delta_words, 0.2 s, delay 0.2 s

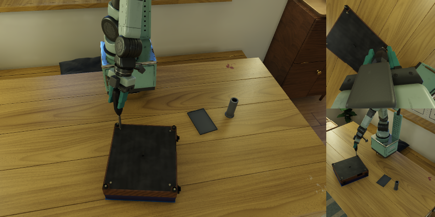R -146 714 693, -23 93 -29, -80 0 61, 38. Camera 973, 3 73 68, 100 -5 0

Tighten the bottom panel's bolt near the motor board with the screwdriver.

R down 1 close 38
